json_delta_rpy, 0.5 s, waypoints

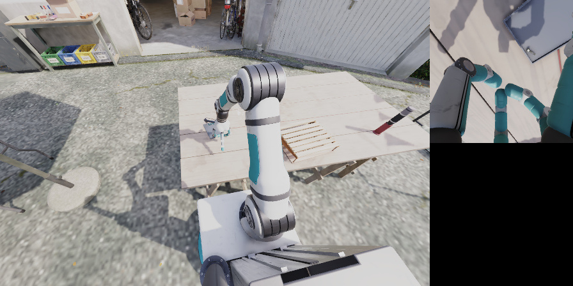R 582 25 827, -1 0 -100, 19 -98 0, 10, tips 0 -13 133, 112 -37 129, 8 10 133, -8 10 132, -113 -37 129. Base. Head -11 55. Camera 14 174 1573, 57 -11 -82, -18 -98 0

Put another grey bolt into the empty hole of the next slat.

{"arm": {"position": {"x": 38.4, "y": 9.6, "z": -19.2}, "rotation": {"roll": 0.3, "pitch": -0.5, "yaw": 1.0}, "thumb": {"thumb_x": 0.0, "thumb_y": -0.5, "thumb_z": 0.2}, "index": {"index_x": 0.3, "index_y": -0.2, "index_z": -0.3}, "middle": {"middle_x": -0.1, "middle_y": 0.3, "middle_z": 0.1}, "ring": {"ring_x": 0.1, "ring_y": 0.2, "ring_z": 0.1}, "little": {"little_x": 0.8, "little_y": -0.2, "little_z": 0.1}}, "base": {"forward": 0.0, "left": -0.2, "turn_left": 0.0}}
